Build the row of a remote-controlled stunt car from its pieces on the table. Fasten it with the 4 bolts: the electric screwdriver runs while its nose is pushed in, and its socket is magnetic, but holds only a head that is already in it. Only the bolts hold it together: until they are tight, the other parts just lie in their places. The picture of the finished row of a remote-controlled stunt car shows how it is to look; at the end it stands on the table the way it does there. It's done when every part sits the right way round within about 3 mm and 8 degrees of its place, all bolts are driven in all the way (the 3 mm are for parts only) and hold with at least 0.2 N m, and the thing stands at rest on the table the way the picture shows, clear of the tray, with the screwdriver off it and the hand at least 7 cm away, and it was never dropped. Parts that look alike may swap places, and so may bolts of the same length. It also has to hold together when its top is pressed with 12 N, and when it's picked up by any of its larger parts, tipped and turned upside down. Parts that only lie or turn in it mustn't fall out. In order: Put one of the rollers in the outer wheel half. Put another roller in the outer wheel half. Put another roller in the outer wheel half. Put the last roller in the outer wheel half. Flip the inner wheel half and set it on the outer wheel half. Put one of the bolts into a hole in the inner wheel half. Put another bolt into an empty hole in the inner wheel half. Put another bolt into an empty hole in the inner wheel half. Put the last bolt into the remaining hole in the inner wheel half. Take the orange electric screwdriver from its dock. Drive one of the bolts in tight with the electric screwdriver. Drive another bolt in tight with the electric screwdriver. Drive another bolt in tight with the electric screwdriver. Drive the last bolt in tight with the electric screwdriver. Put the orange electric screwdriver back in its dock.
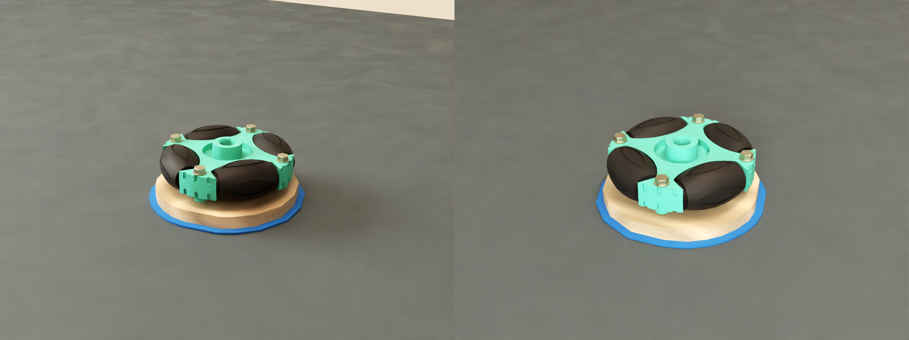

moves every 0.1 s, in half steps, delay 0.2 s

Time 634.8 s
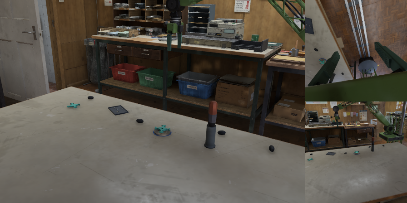C521 R530576667499600499556501583104e624479608

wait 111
R500494500
R500480500e500480500
R500466500e500464500
R500464500e498460501
R500478500
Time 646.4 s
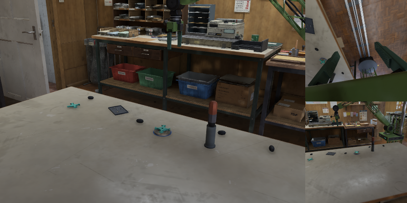C521 R530571667498600500556501583104e624475608

hold
R500498500
hold
hold
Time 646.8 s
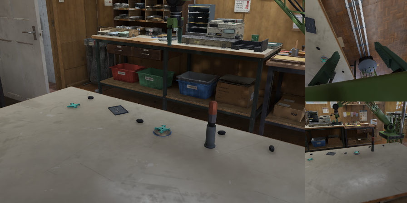C521 R530569667499600499556501583104e624473608

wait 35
B501500502
B505500506
B510500512
B515500519
